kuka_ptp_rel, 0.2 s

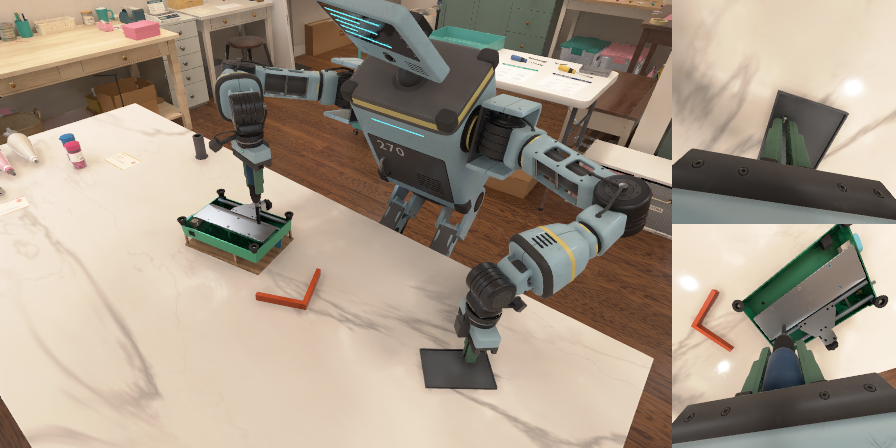R joints 133 41 -91 101 -80 95 -110, 519 -197 211, 2 0 -100, -17 -99 0, 34. L joints 128 70 -116 101 -91 70 165, 478 430 18, 0 0 -100, 72 70 0, 7. Torso joints 354. Base. Camera 1126 597 827, -61 -52 -60, -65 76 1

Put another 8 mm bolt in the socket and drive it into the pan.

R: PTP_REL {A1 -0.30, A2 0.00, A3 -0.10, A4 -0.08, A5 -0.27, A6 -0.22, A7 -0.11}
R: GRIP(0.2)
L: PTP_REL {A1 -0.41, A2 -0.25, A3 -0.05, A4 -0.35, A5 -0.07, A6 -0.41, A7 -0.06}
L: GRIP(8.7)
